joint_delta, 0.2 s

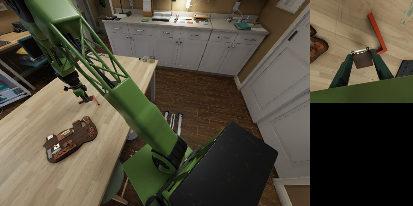R joints -16 39 111 -1 30 -57, 777 205 70, 1 0 -100, 96 -29 1, 50. Torso joints 555. Base. Camera -2 145 710, 48 -41 -78, -65 -76 0

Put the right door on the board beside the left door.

R499500500497500504494 B474535554
